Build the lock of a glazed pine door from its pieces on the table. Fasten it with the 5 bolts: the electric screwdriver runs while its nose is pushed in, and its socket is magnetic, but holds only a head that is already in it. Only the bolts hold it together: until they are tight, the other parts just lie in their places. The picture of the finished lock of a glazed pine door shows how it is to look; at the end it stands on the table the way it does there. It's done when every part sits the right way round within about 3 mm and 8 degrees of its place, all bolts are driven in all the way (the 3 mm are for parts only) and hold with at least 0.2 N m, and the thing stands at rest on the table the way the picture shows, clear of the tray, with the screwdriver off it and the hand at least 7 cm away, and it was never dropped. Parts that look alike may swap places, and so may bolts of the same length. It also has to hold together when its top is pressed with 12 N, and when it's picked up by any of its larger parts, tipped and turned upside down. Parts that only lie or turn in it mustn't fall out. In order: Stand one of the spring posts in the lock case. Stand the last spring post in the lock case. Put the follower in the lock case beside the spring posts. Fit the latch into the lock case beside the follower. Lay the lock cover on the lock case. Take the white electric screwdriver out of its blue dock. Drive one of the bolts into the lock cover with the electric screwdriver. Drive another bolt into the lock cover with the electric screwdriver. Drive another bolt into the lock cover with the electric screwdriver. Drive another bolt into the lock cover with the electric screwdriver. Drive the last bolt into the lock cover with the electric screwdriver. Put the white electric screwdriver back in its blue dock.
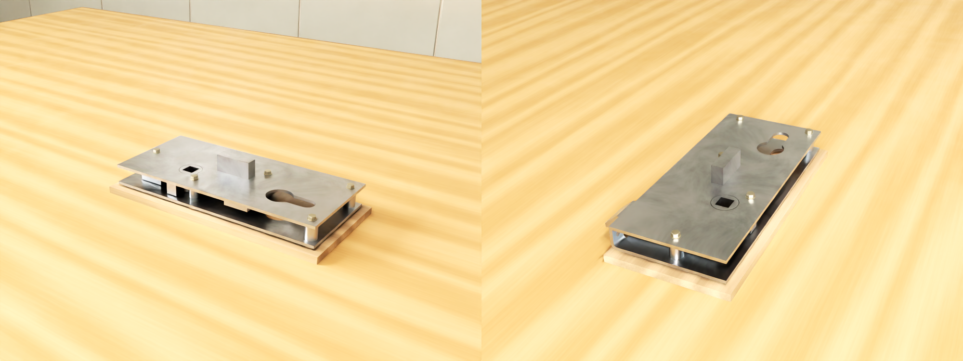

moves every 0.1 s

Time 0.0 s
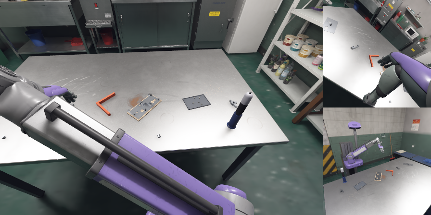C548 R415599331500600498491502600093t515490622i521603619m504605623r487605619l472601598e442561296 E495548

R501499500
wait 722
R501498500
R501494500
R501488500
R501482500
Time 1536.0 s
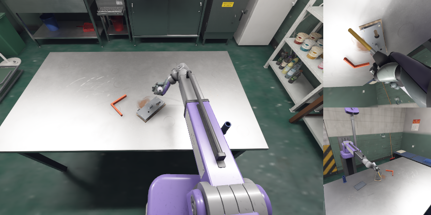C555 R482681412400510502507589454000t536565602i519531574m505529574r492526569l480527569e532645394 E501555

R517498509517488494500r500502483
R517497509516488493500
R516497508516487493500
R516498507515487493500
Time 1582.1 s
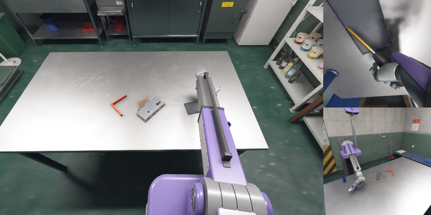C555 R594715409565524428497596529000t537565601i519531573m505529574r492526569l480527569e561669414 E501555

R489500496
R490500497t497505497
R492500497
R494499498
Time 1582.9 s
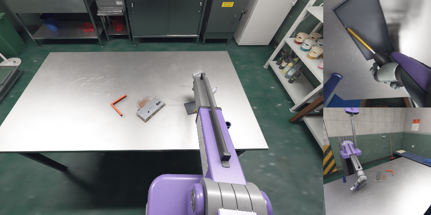C555 R588716407565524428497596529000t536565602i519531573m505529574r492526569l480527569e557669413 E501555

hold
hold
hold
hold
Rl503500483
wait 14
Ri500499490
Rl502500484
hold
hold
hold
hold
hold
hold
Ri501499491
Rl503500483
hold
hold
hold
hold
hold
hold
hold
hold
hold
hold
Rr500502483
hold
hold
hold
hold
hold
Ri502499491
hold
hold
hold
hold
Ri501499490
hold
hold
hold
hold
hold
Ri500499491
R499498499
hold
R497498498
R496499498
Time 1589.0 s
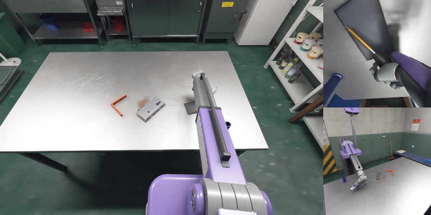C555 R588715407565524428497596529000t536565602i519531574m505529574r492526569l480527569e557668413 E501555

R494499497
R493499497
R492499497
R491499497
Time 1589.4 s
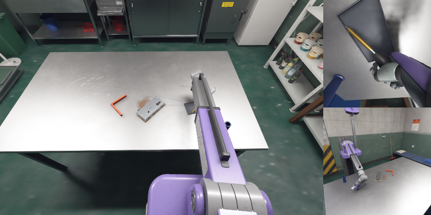C555 R585715406565524428497596529000t536565602i519531574m505529574r492526569l480527569e554669412 E501555

R492498498
R493498498
R495498498
R497499498
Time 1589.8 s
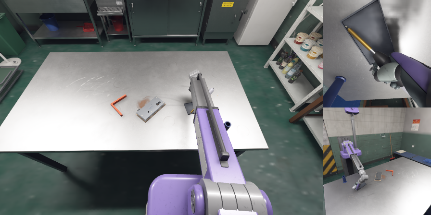C555 R583715406565524428497596529000t536565602i519531574m505529574r492526569l480527569e552668412 E501555

R498499499
Ri501499491
hold
hold
hold
hold
hold
Rl503500483
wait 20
Rt498505497
hold
hold
Ri502500490
hold
Rl503500484
hold
hold
Ri501499490
hold
hold
hold
hold
Rl502500484
Ri500499490
hold
hold
hold
hold
hold
hold
Rl503500483
hold
Ri501498491
hold
hold
hold
hold
hold
hold
R501499499
R501498499
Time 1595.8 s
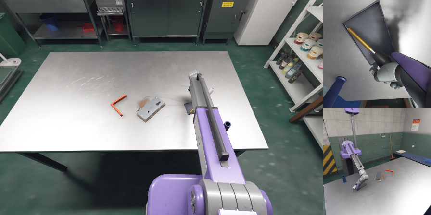C555 R582715406565524428497596529000t536565602i519531574m505529574r492526569l480527569e551668412 E501555

R502498498501501500500
R503497497501502500500
R504497494501505500500
R504497491501507500500
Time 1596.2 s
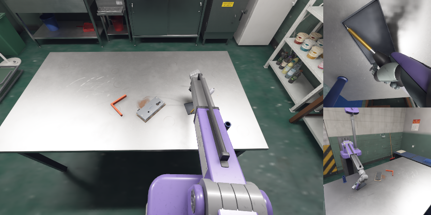C555 R583715405562524425499596529000t536565602i519531574m505529574r492526569l480527569e553668411 E501555

R503498489501509500500
R503499489501509500500
R502499489501510500500
R503499489501509500500
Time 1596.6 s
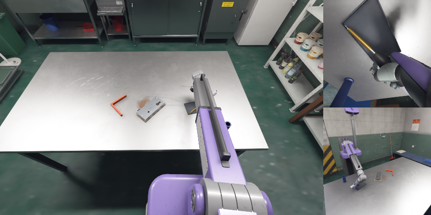C555 R583715401553524419503595530000t536565602i519531574m505529574r492526569l480527569e556668410 E501555

R502499490501508501500i501499490
R502499492500506501500r500503484
R500499495500504501500
R498499497
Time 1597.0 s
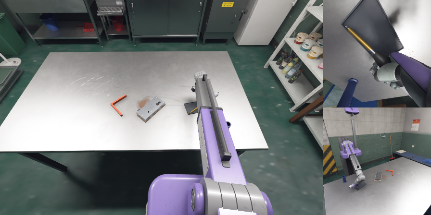C555 R584715398547524415504596529000t536565602i519531574m505529574r492526569l480527569e559668410 E501555

R497500498t497504498
R497500497501500500500
R497500498
R497500498
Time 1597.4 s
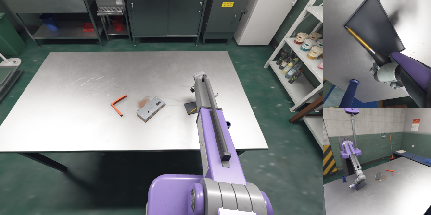C555 R582715397547524415504596529000t536565602i519531574m505529574r492526569l480527569e558668409 E501555

hold
R499499498
hold
R499499499
Rt498505497
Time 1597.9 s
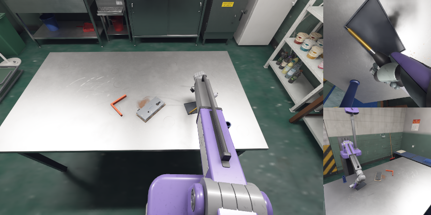C555 R582715397546524415504596529000t536565602i519531574m505529574r492526569l480527569e558668409 E501555

R498499499
hold
hold
hold
hold
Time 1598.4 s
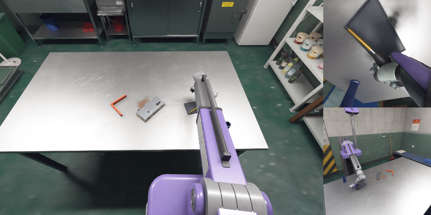C555 R582715397546524415504596529000t536565602i519531574m505529574r492526569l480527569e558668409 E501555

hold
hold
hold
hold
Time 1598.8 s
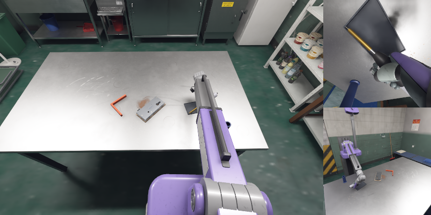C555 R582715397546524415504596529000t536565602i519531574m505529574r492526569l480527569e558668409 E501555

hold
Rr500502483
hold
hold
hold
Rt499505497
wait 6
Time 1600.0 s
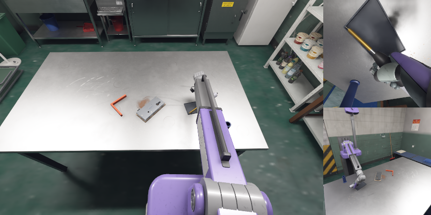C555 R582715397546524415504596529000t537565602i519531574m505529574r492526569l480527569e558668409 E501555

hold
Rt498506497
hold
hold
hold
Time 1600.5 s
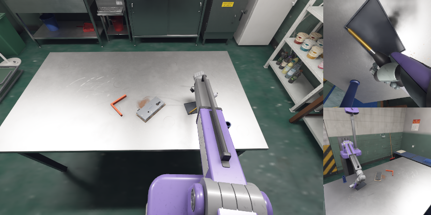C555 R582715397546524415504596529000t537565602i519531574m505529574r492526569l480527569e558668409 E501555

hold
hold
hold
hold
hold
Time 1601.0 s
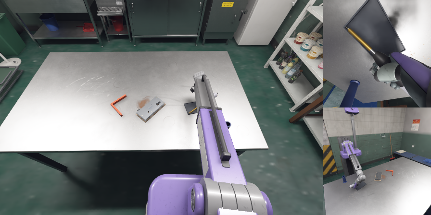C555 R582715397546524415504596529000t537565602i519531574m505529574r492526569l480527569e558668409 E501555

Rt497506496l504500484
hold
hold
Rl503500484
hold
hold
Rt498505497
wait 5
Rl502500484
hold
R499499498i500498489
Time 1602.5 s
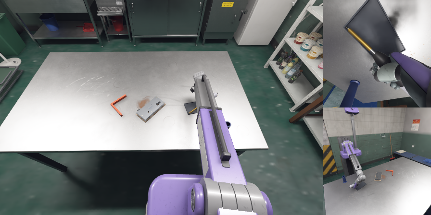C555 R582715397546524415504596529000t536566602i519531573m505529574r492526569l479527569e558668409 E501555

R498499498l503500484
Rt498505498
R498499498r501503483
hold
Rt498505497i501499489
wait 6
Rr500502483
hold
Ri502499490
hold
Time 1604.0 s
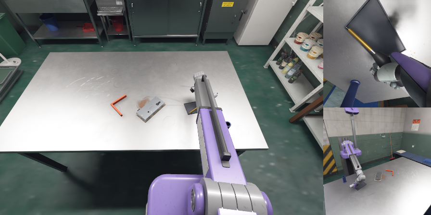C555 R581715397546524415504596529000t536565602i519531574m505529574r492526569l480527569e558668409 E501555

Rt498505496
hold
hold
hold
Rl504500484
hold
Rt498504498i501499489
Rl503500484
hold
hold
Rt498504498
Rr500503484
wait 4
Rl502500484
Ri500499489
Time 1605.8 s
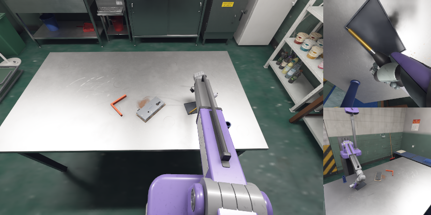C555 R581715397546524415504596529000t536565601i519531574m505529574r492526569l479527569e558668409 E501555

hold
Rl503500484
Rr499502483
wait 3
R499499498i501499489r500503483
hold
Rt498505498
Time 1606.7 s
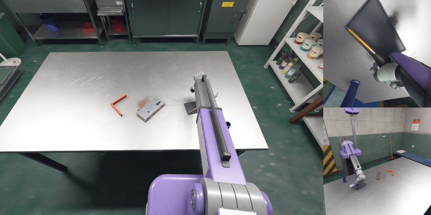C555 R582715397546524414504596529000t536565601i519531573m505529574r491526569l480527569e558668408 E501555

hold
Rr500503483
hold
Ri502499490r501503483
hold
R498498498
hold
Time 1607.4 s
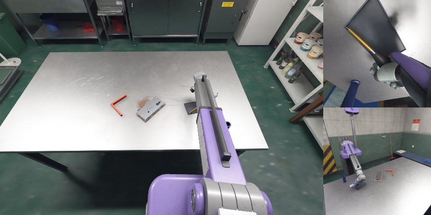C555 R581715397546524414504595529000t536565602i519531574m505529574r492526569l480527569e558668408 E501555

R498497498
hold
R498497498
R498497499
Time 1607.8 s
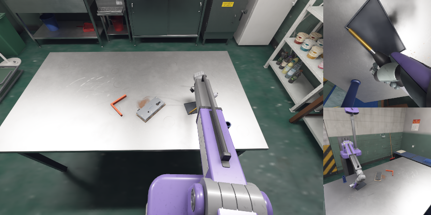C555 R581715397546524414505595529000t536565602i519531574m505529574r492526569l480527569e558668408 E501555

R499497500i501499489
R501496501t498505497r500502483
R503495501
R504495501l503500484
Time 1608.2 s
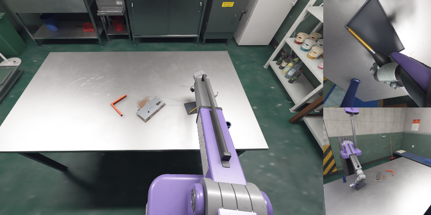C555 R582714397547524415505596529000t536565602i519531573m505529574r492526569l480527569e558667409 E501555

R504496501
R503498501
R502498500
Rr499502483
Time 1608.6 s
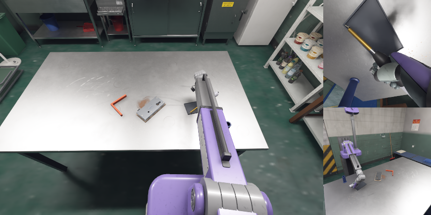C555 R583713398547524415505596529000t536565602i519531573m505529574r492526569l480527569e559667409 E501555

hold
hold
Ri500499489
hold
hold
hold
Rr500503483
hold
hold
hold
Ri501499490
Rt498504497
hold
hold
Rt498504497
hold
hold
hold
hold
hold
Rt498503499r500503483
hold
hold
hold
hold
hold
hold
hold
hold
hold
Ri502499490
hold
hold
hold
hold
Rt498504498i501499490
hold
hold
hold
hold
hold
Ri500499490
hold
hold
hold
hold
hold
hold
hold
Rt498505498
hold
Ri501499490
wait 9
Rt498505496
hold
hold
hold
Rt498504498
hold
hold
hold
hold
Rt498504498
Rl502500484
hold
Ri501498490
hold
Rl503500484
hold
hold
hold
hold
hold
hold
hold
hold
Rr500502483
hold
Rt498504499
hold
hold
hold
hold
Rt497505497
hold
hold
hold
Rt498505497
Ri501499489l503500484
hold
Rt498505496
hold
hold
hold
Rt498504498
hold
hold
hold
hold
hold
hold
hold
Rt498503498
hold
hold
Rt498504499
hold
hold
hold
hold
hold
hold
Rt498505497i501499490
hold
hold
hold
hold
hold
Rt498505497
hold
hold
Rt498505496
R500498501501499500500
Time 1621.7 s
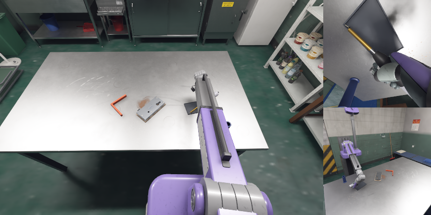C555 R583713398547524415505596529000t536565602i519531574m505529574r492526569l480527569e559667409 E501555

R500497503500498500500
R500497505500496500500
R500499506499495500500
R499501506500495501500t498504498
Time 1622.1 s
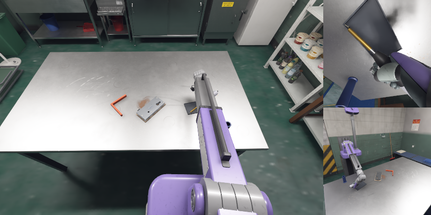C555 R583713399550523417504596528000t536566601i519531574m505529574r492526569l480527569e557667410 E501555

R499502505500496501500
R499503502
R500504500
R500504499
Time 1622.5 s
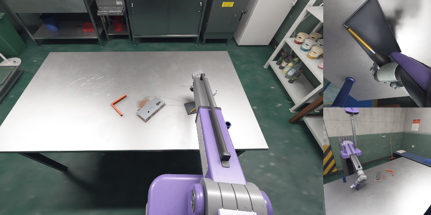C555 R583715401553522418502596528000t536566601i519531574m505529574r492526569l480527569e556668411 E501555

R500503499t498504498
hold
Rl502500484
Rt498504498
